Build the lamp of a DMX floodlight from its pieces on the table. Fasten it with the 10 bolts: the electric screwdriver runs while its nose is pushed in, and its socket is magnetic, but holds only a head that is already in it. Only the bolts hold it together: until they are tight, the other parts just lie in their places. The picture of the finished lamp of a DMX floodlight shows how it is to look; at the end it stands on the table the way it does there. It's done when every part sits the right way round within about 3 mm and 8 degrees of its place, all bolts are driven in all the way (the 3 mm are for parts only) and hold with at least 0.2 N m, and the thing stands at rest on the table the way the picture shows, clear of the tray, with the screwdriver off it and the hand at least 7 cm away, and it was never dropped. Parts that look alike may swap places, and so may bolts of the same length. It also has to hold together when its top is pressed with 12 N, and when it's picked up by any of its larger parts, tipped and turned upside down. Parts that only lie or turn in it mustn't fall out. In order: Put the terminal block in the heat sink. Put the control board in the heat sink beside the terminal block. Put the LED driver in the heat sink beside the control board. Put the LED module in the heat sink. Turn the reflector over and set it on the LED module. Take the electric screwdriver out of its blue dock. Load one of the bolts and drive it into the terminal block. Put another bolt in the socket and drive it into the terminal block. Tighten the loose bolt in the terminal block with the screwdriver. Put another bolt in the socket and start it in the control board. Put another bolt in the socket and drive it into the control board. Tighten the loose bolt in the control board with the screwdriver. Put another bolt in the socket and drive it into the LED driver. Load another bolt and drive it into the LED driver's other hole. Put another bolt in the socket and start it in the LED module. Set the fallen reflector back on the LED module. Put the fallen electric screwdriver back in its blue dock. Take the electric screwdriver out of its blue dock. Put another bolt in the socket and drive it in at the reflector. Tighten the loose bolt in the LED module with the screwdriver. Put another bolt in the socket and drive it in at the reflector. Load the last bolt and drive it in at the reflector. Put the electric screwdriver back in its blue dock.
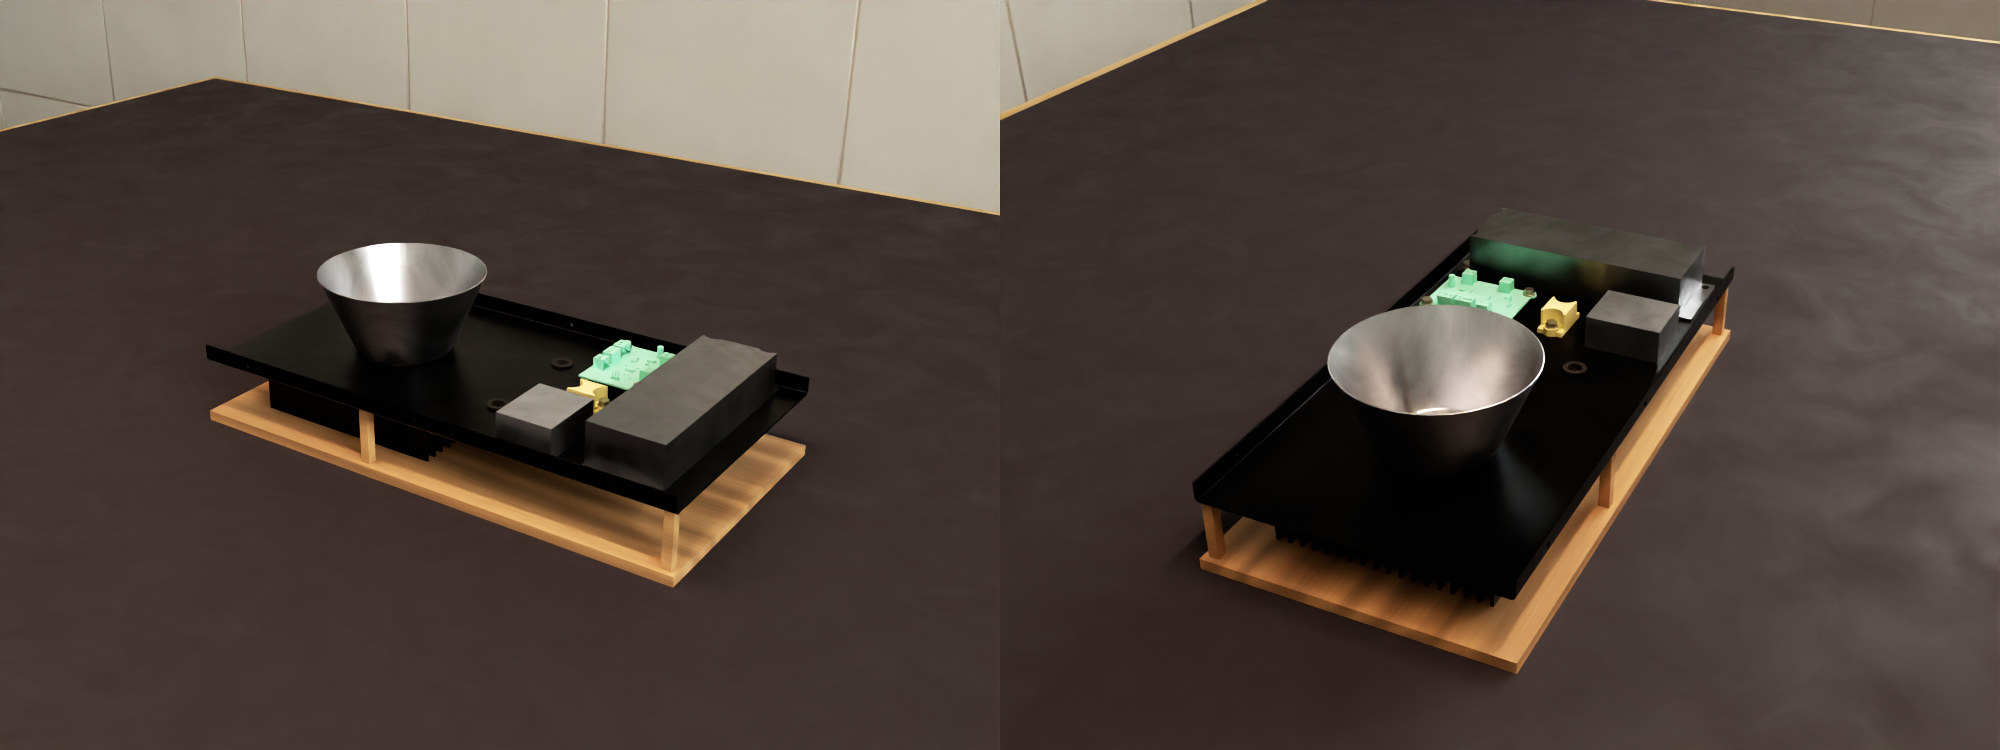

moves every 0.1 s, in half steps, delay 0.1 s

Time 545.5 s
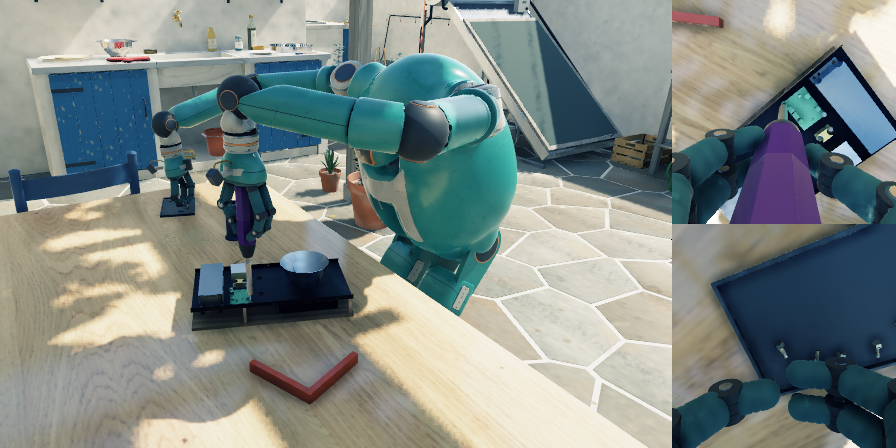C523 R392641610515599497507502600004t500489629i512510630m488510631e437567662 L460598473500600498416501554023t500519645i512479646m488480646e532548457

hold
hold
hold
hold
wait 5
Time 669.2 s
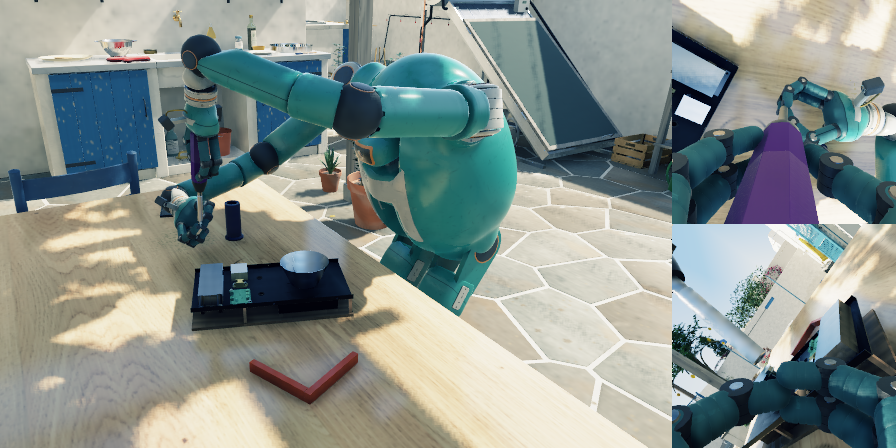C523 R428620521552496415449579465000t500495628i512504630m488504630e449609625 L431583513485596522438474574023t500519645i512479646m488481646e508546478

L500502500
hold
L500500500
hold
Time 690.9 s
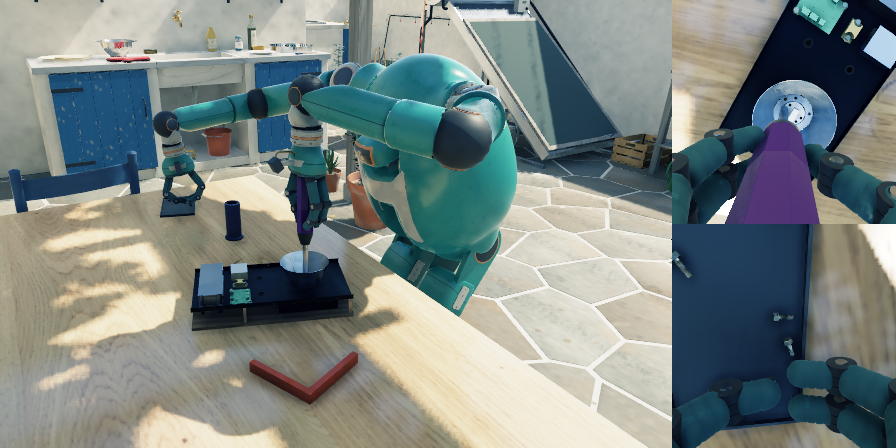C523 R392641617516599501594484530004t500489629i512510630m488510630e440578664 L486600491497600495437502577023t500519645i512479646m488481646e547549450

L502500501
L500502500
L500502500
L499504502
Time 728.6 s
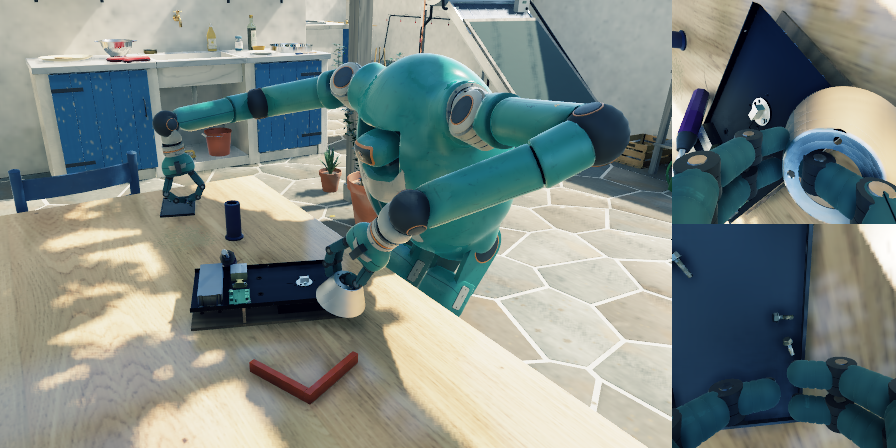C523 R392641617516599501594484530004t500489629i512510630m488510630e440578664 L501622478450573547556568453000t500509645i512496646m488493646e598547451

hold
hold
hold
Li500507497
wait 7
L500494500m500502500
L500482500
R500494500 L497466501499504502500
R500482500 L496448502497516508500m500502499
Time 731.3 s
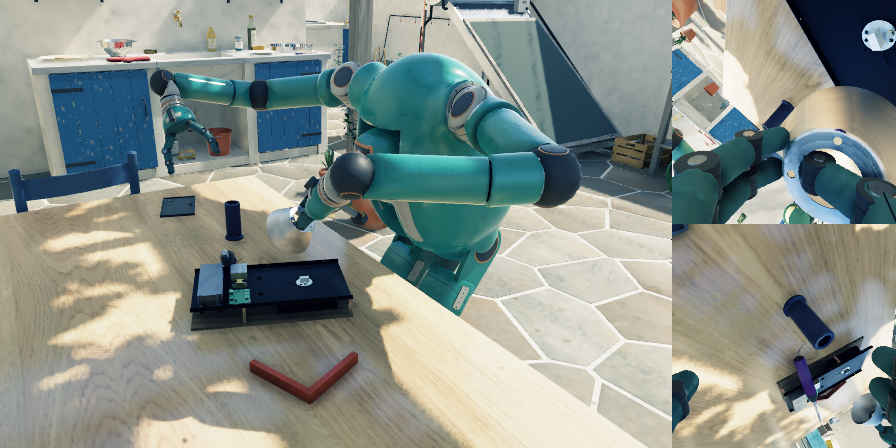C523 R406601594542573445589455508117t500432646i512567647m488567647e441572668 L485596493466555577446555437000t500509645i512496646m488493646e581563447

R555478412473516468500e507538493 L457488541497540548500
R552476412474516466500 L457488541499538549500
R550474413474514466500 L458488539500536550500
R552476412472512465500e507552478 L458488539502534552500
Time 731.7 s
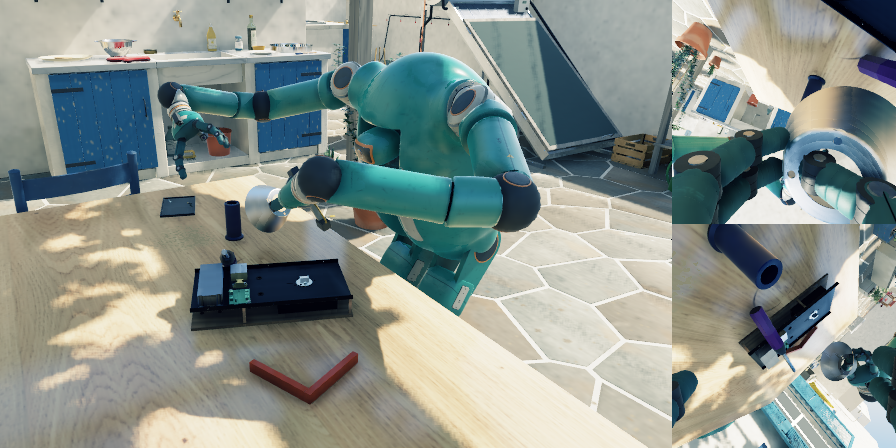C523 R418595575549550428577436508118t500432645i512567647m488567647e443580666 L476593502472544585415529457000t500509645i512496646m488493646e568574448

R553474411472510465500 L459486538504532553500
R553476411475510465500 L460486539504530553500
R553476411475508465500e511558462 L459486538504526553500
R553476411477506466500 L462488537505524551500
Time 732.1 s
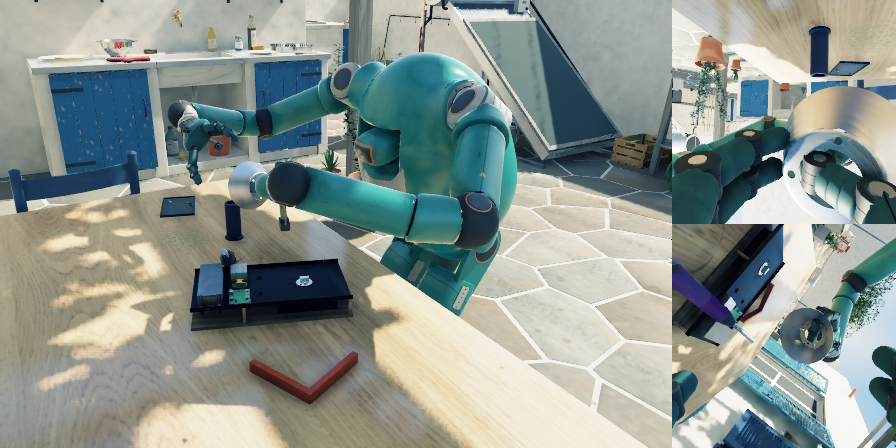C523 R428589558553526419561422515118t500432645i512567647m488567647e445592660 L468590509477534591403498477000t500509645i512496646m488493646e555584453

R553480411479504470500 L468492531505520544500
R552484417484504480500e508540451 L477492521504512531500
R547492428492502487500 L487498513502506518500
R533496450 L494498506501502510500
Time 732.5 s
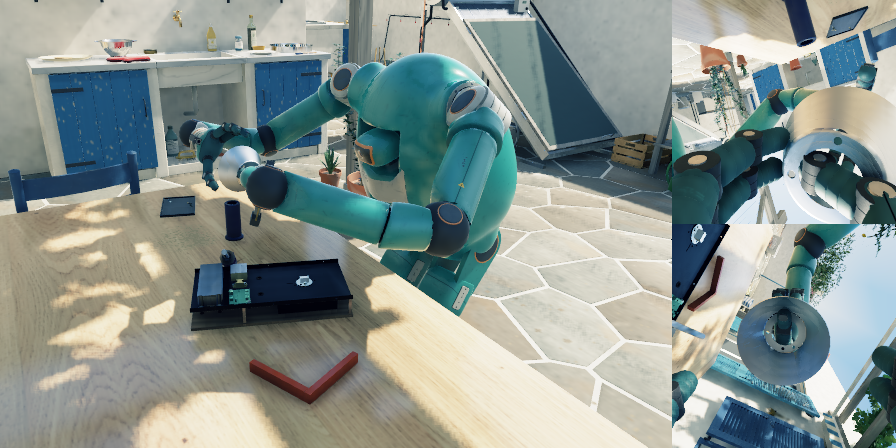C523 R439585539553502415544414525118t500432645i512567647m488567647e447603650 L462588516482525595406468490000t500509645i512496646m488493646e545590459

R519502472
L500500500500500500500
hold
hold
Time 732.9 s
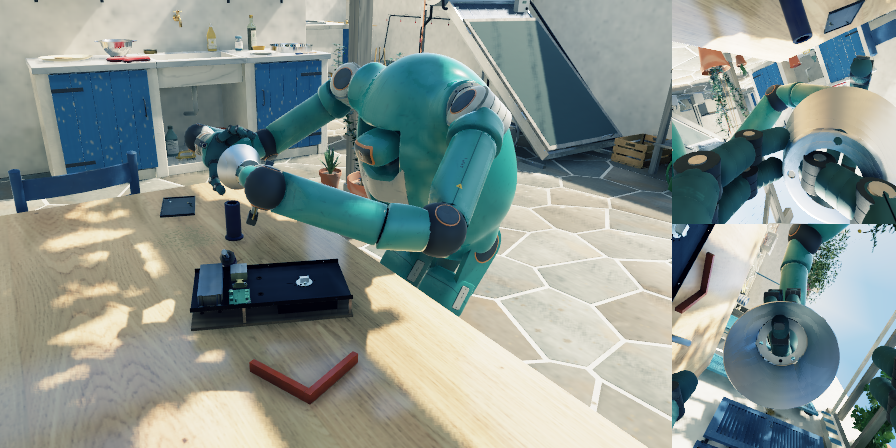C523 R444584532553500415542413526118t500432645i512567647m488567647e447605645 L461588517482524595407464491000t500509645i512496646m488493646e544591459

R500500500
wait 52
R503500492
R508502481500498500500
R511502472
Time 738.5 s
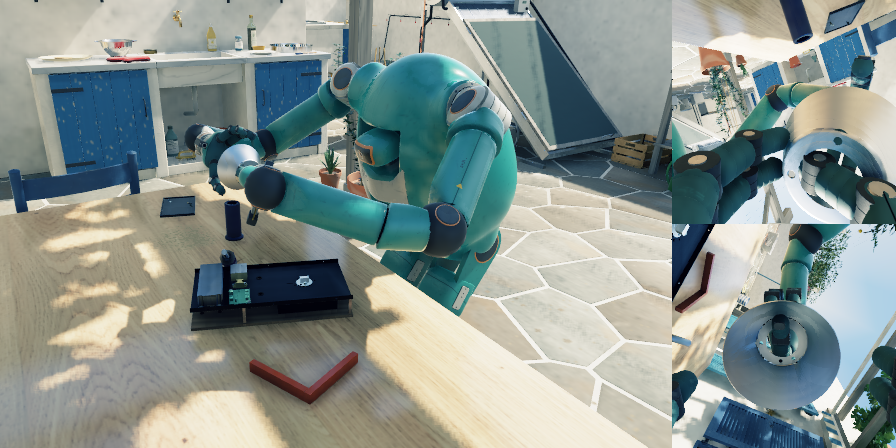C523 R445584531553500415542413526118t500432645i512567647m488567647e447605645 L461588517482524595407464491000t500509645i512496646m488493646e544591459

R514502468500498500500
R516500472e494496480
R513500480
R508500488
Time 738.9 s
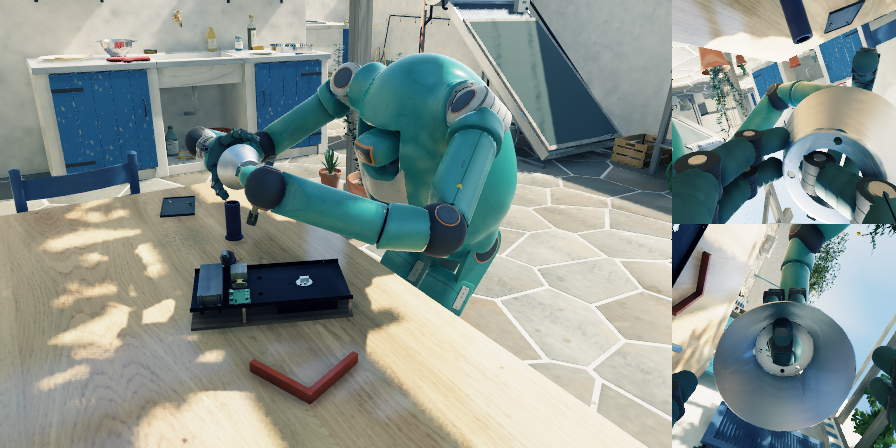C523 R448584524554500416542413527118t500432645i512567647m488567647e446605640 L461588517482524595407464491000t500509645i512496646m488493646e544591459

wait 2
Rt500504500i500497500m500498500
Rt500506500i500495500m500496500
Ri500495500m500496500
Rt500503500i500495500m500496500
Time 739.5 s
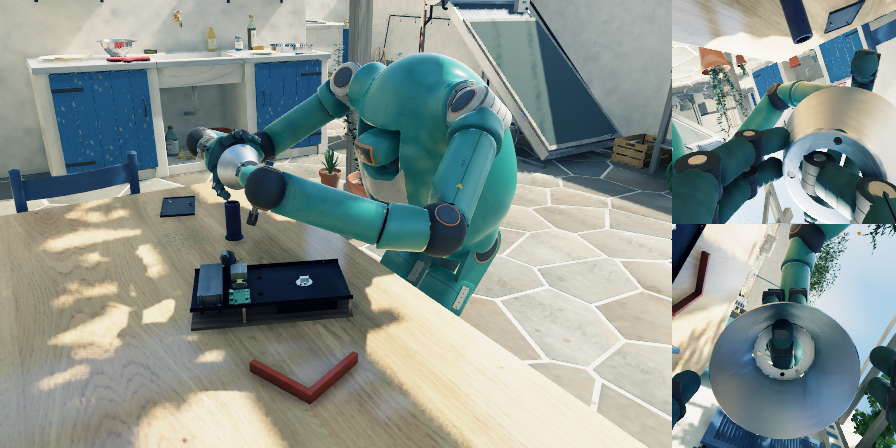C523 R448584523554500416542413527114t500434645i512565647m488566647e446605639 L461588517482524595407464491000t500509645i512496646m488493646e544591460

Rt500502500i500495500m500496500
Ri500495500m500496500
Rt500502500i500495500m500496500
Rt500503500i500495500m500496500
Rt500503500i500495500m500496500
Rt500503500i500495500m500496500
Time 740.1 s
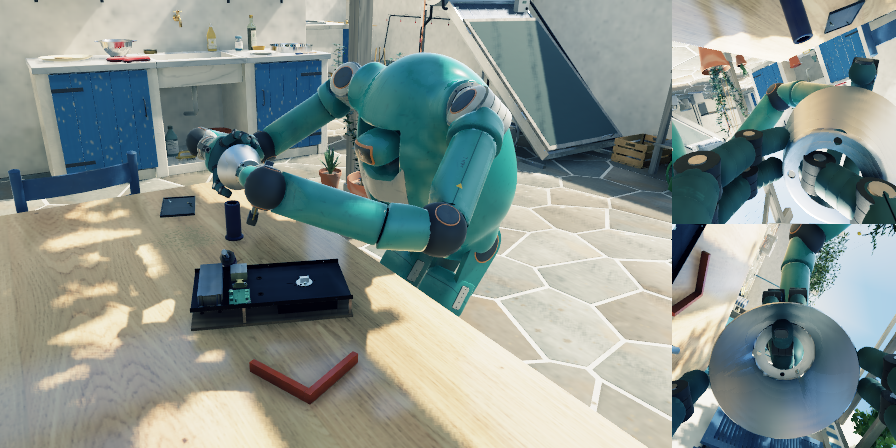C523 R448584524554500416542413527099t500440646i512556646m488558647e446605639 L461588517482524595407464491000t500509645i512496646m488493646e544591460

Rt500504500i500499500m500496500
Rt500499500m500496500
Rt500498500m500496500
Rt500503500i500497500m500499500
Rt500507501i500495501m500497501
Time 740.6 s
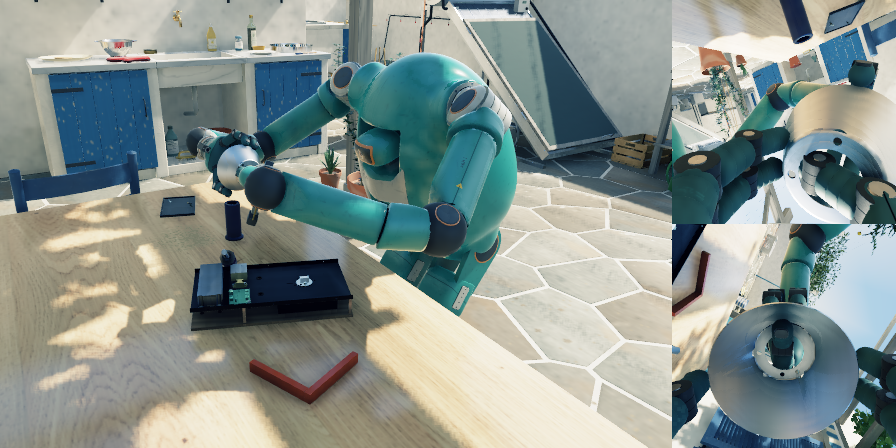C523 R448584523554500416542413527096t500441645i512554646m488553647e446605639 L461588517482524595407464491000t500509645i512496646m488493646e544591460

hold
Rt500507500i500494500m500495500
Rt500506500i500494500
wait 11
Lt500496499i500505498m500501500
Lt500499500i500501500m500501500
Lt500501500i500499500m500499500
Lt500502500i500498500m500497500
Lt500504500i500496500m500496500
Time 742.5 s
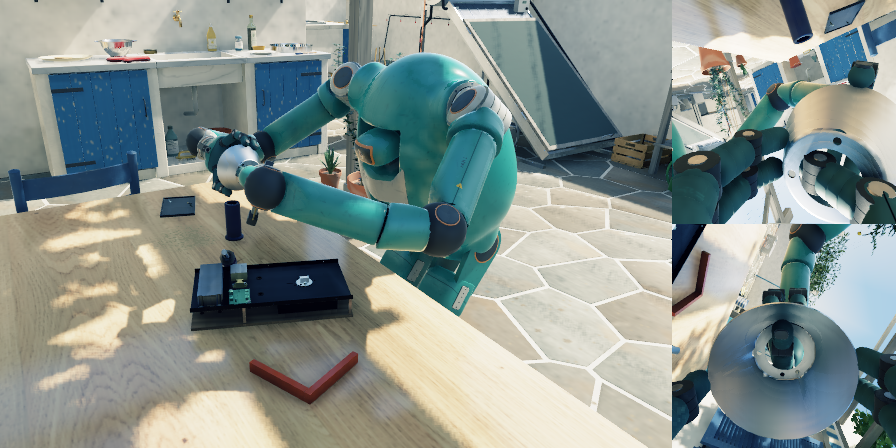C523 R448584523554500416542413527093t500442645i512553646m488552647e446605639 L461588517482524595407464491000t500510646i512495647m488493646e544591460

Rm500497500 Lt500505500i500493500m500494500
Lt500507499i500491500m500494500
Lt500506499m500495500
Lt500503500
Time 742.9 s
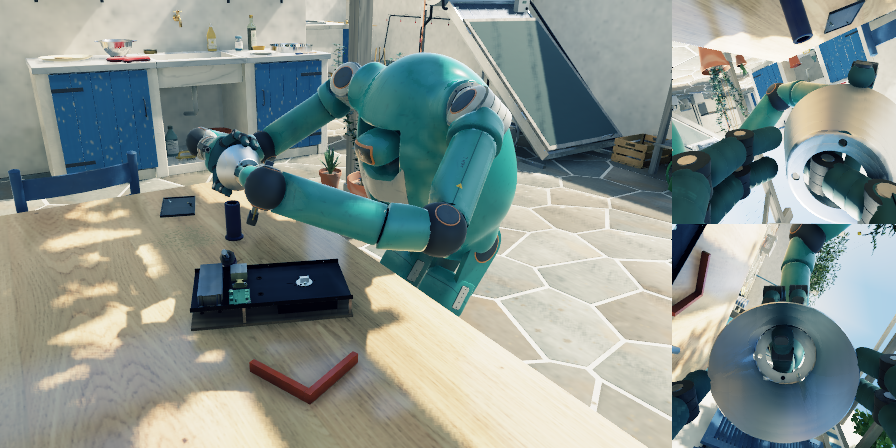C523 R448584524554500416542413527093t500443645i512553646m488552647e446605639 L461588517482524595407464491010t500515646i512489646m488488646e544591459

Rt500507501i500494501m500496501
hold
Ri500494500m500496500
L500500500502498501500t500503500i500497500m500497500
L502500501507488504500
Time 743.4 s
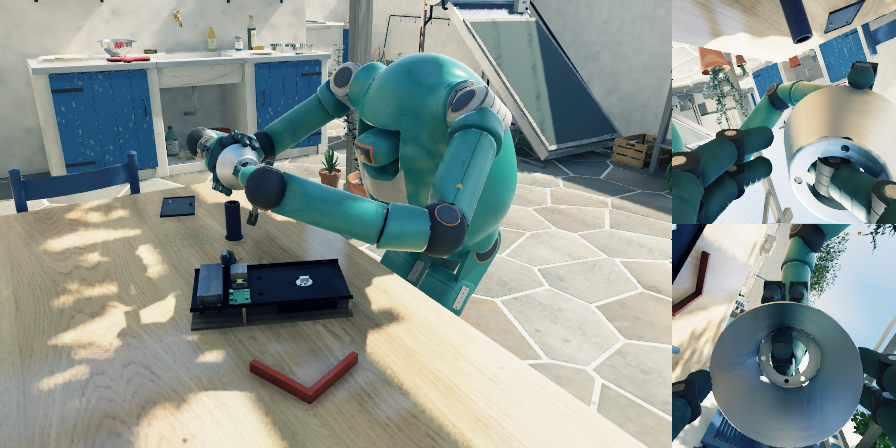C523 R448584524554500416542413527091t500444645i512552647m488551647e446605639 L461588517482524595407464491016t500518646i512485647m488485646e544591459

L503500502510478507500t500505500i500495500m500495500
L503500502513474509500t500503500
L503500502513474509500t500503500i500495500m500495500
L503502502514474507500t500502500i500496500
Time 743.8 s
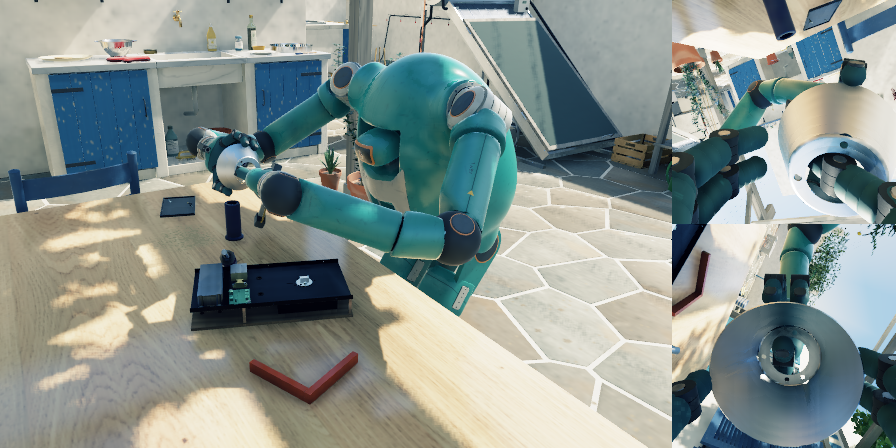C523 R448584523554500416542413527090t500443645i512551646m488551647e446605639 L461588517468517593411461477025t500522646i512481647m488481646e552596459

R500500500 L503502502513472509500t500504500i500494500m500495500
L503502502513472509500i500496500m500496500
L504500501512478508500
L508500491507488504500
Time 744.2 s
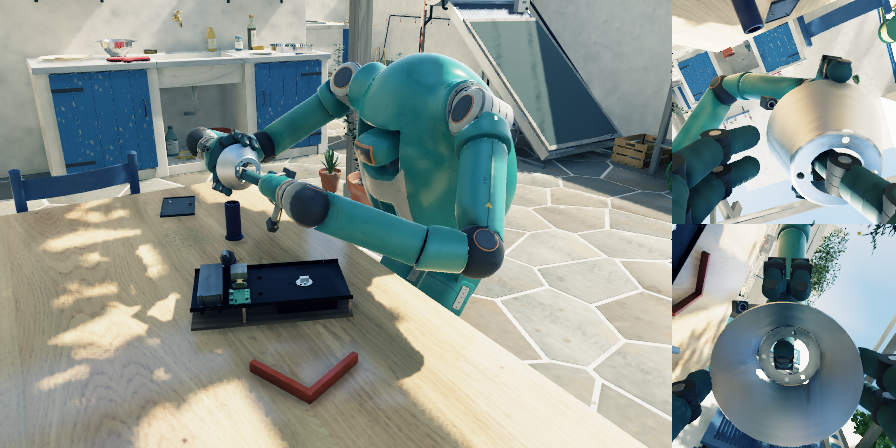C523 R448584524554500416542413527090t500443645i512551646m488551647e446605639 L461588517450505586420459456034t500526646i512475647m488476646e563603461

L513500480
L522498467
L526500460
L522500467
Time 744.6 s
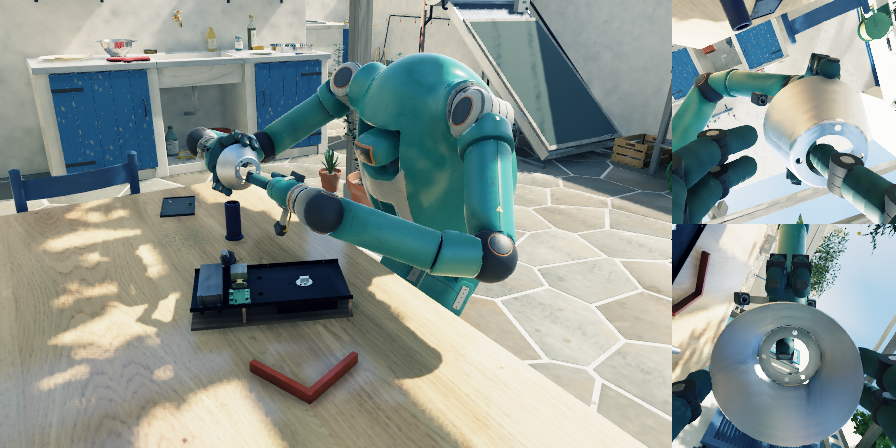C523 R448585524554500416542413527090t500443645i512551646m488551647e446605639 L464588513445502583424459450036t500527646i512474647m488474646e569604461

L514500478
hold
hold
L500500500
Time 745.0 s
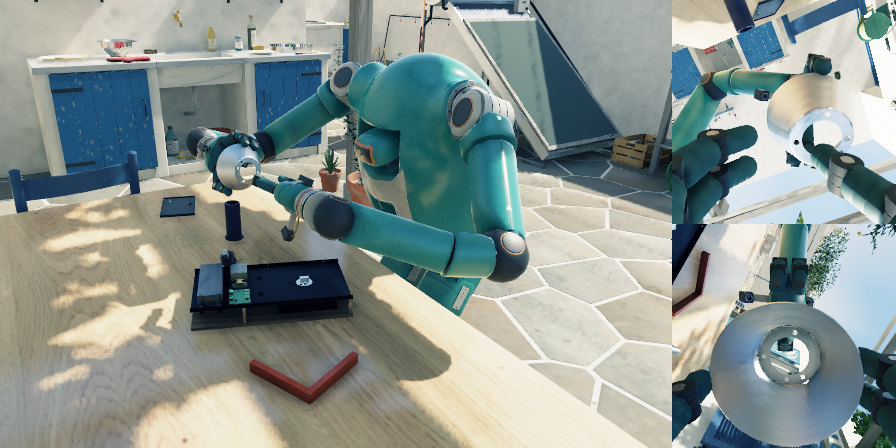C523 R448585523554500416542413527090t500443645i512551646m488551647e446605639 L467587508445502583424459450036t500527646i512474647m488474646e572603460

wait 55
R505502496506500502500 L507502490497500498500
R513506492514500504500 L516506479490500493500
R525512480526500508500 L530512458480498487500
R536520471537500512500 L545518439470500480500
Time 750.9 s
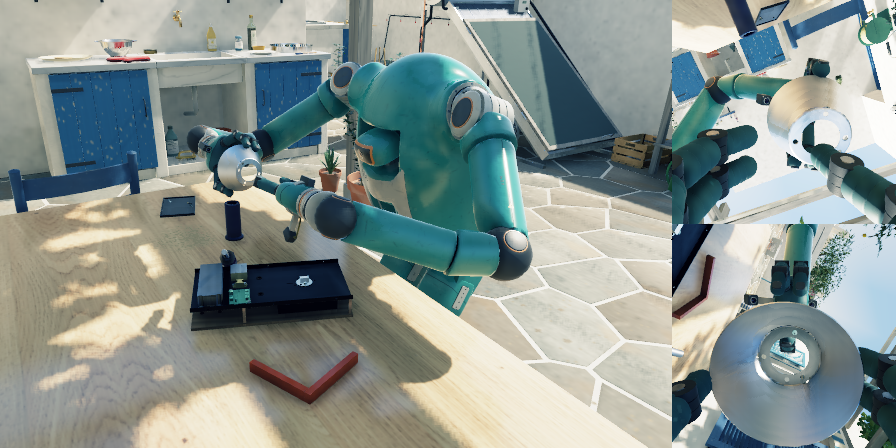C523 R450585523554505416543413523090t500443645i512551646m488551647e444603639 L469588506445506583423459452036t500527646i512474647m488474646e574601459

R545522465547500516500 L556520425463500476500
R548526460553502518500 L562524416460500474500
R549526458556504520500e456396436 L563524415458500473500
R550528456558506521500 L562524412458500473500
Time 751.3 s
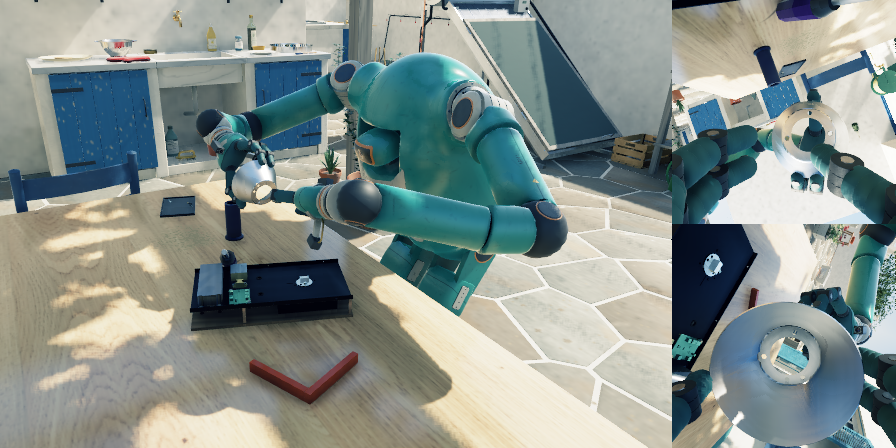C523 R459591516551537423553415495090t500444645i512551646m488551647e436588633 L480593491448535578416461461036t500527646i512474647m488474646e584585452

R550526456555508522500 L561524413458500473500
R551526455555508522500 L560528415456502472500
R551526455555510522500 L559526417456502472500
R554528454556510524500 L559526417458500473500
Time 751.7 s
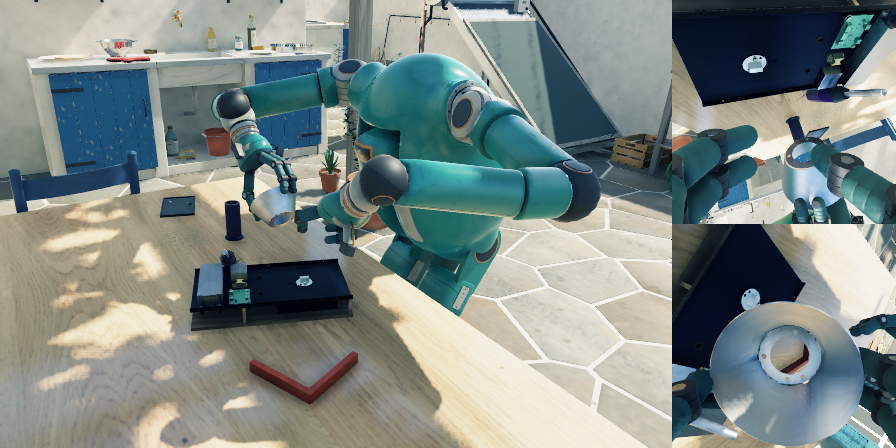C523 R469598507539572443564434460090t500444645i512551646m488551647e432568612 L494599472459567562409469472036t500527646i512474647m488474646e591568449

R550532456553510525500 L559526417458500473500
R546536458552510527500 L559528417458500473500
R539544466552512527500 L559528417456500472500
R533552471551512528500e595472383 L558528418456500472500
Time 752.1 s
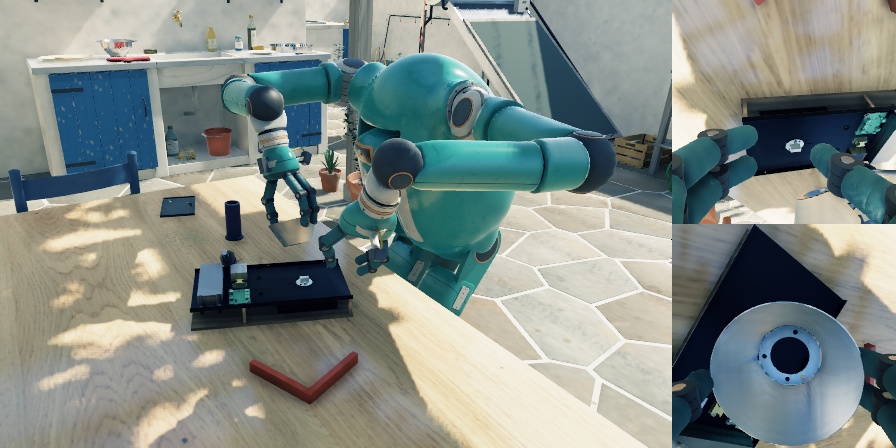C523 R479606498520595475569468435090t500444646i512551646m488551647e443556583 L507606454475589538404481480036t500527646i512474647m488474646e595556449

R523560479544510524500 L556526422460500474500
R514560485536508521500 L551524428463500476500
R507548493522506514500 L539518444470500483500
R504536498507502507500 L526514464480500487500
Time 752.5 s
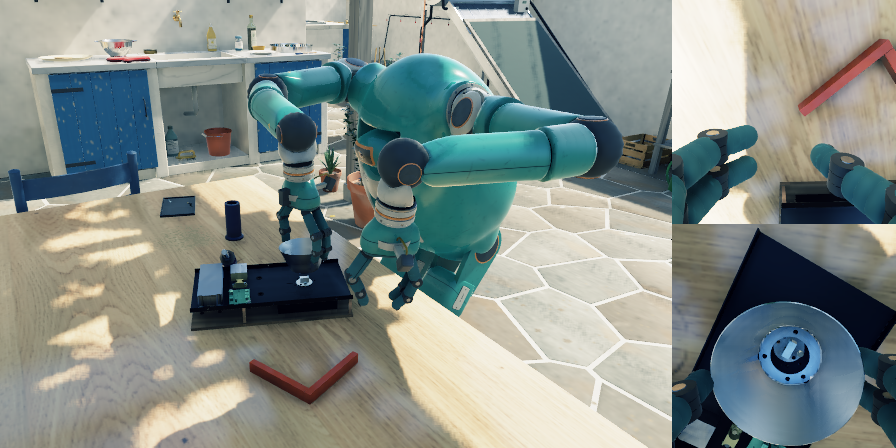C523 R484618494501600507567505426090t500444646i512551646m488551647e463554562 L520612436494599510401495484036t500527646i512474647m488474646e596551450

R497520501 L514508483490500493500
hold
R500500500
hold
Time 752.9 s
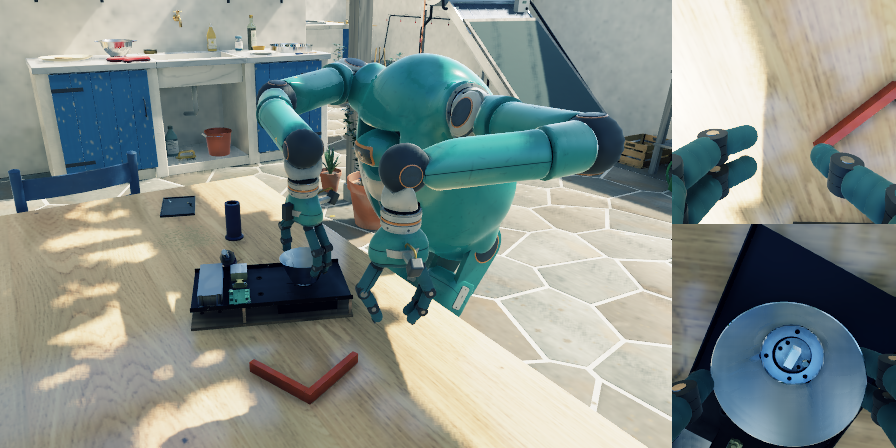C523 R484623494498599511566509425089t500444646i512551646m488550647e466557560 L524614431499600501401499484036t500527646i512474647m488474646e596551450

hold
hold
hold
hold
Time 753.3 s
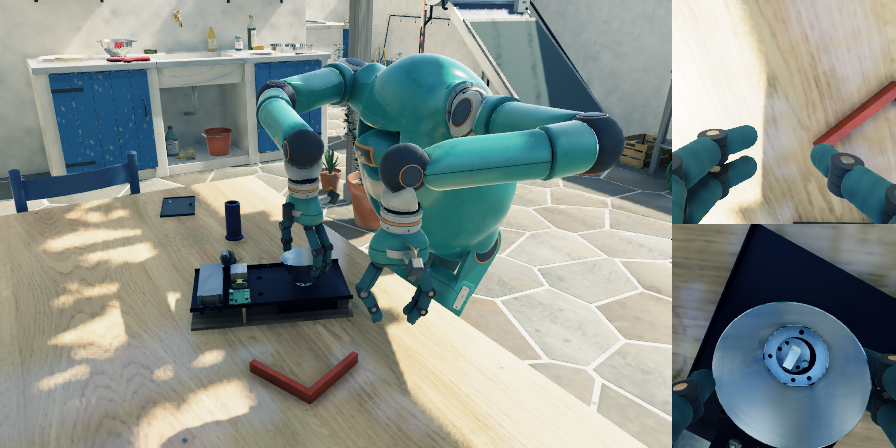C523 R484623494498599510566509425088t500445646i512551646m488550646e466557560 L524614431499600501401499484036t500527646i512474647m488474646e596551450

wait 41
Rt500505500
hold
Rm500496501
hold
hold
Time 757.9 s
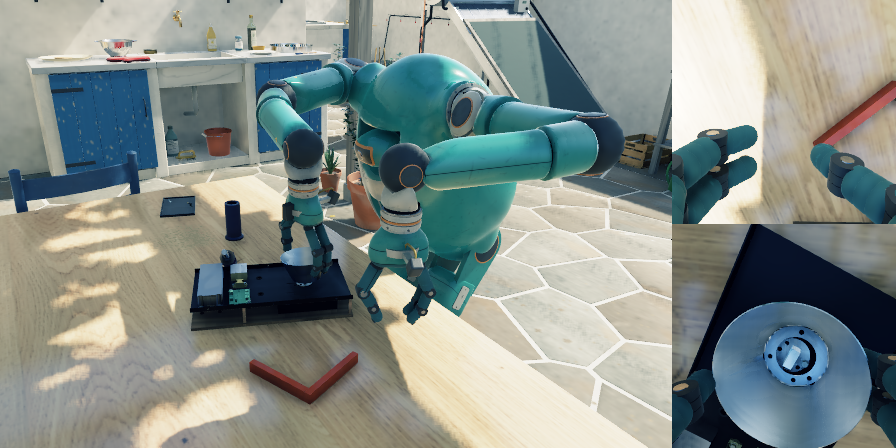C523 R484623494498599510566509425088t500445646i512551646m488550647e466557560 L524614431499600501401499484036t500527646i512474647m488474646e596551450

hold
hold
hold
hold
hold
hold
hold
Rm500497500
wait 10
Ri500495501
hold
